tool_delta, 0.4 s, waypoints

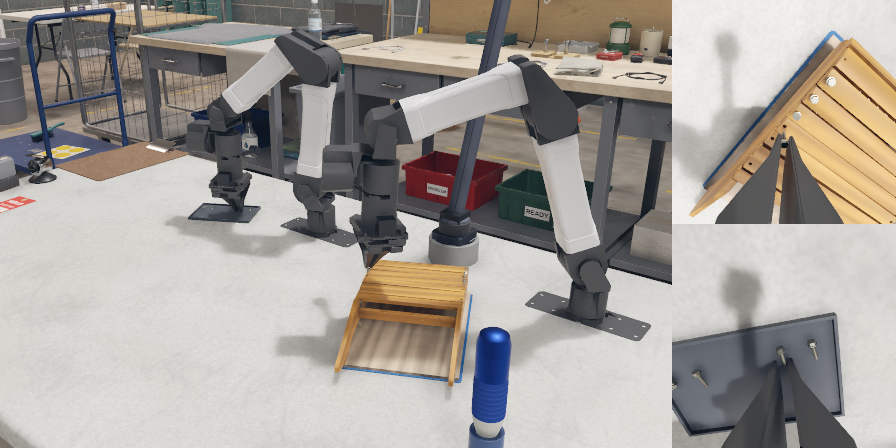R -241 603 1574, -1 100 0, 98 1 -20, 9. L 47 524 1100, -5 100 -1, 97 5 23, 6. Camera 618, -1 38 92, 100 2 0

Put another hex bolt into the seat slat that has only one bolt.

R500500500 L503499500500500497496
